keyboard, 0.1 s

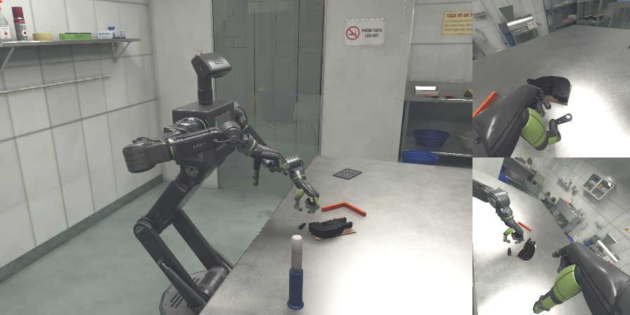R 109 464 1261, 20 98 6, 93 -21 31, 69, tips 15 -12 123, 15 101 125, 7 43 74, -10 40 66, -21 39 59. L 262 698 1462, -22 91 -35, -84 0 54, 12, tips 17 -28 107, 17 -66 108, 6 -43 74, -10 -40 66, -21 -39 59. Base. Camera 749, -1 30 95, 100 2 0

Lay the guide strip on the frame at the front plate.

L> a1 f4 s2
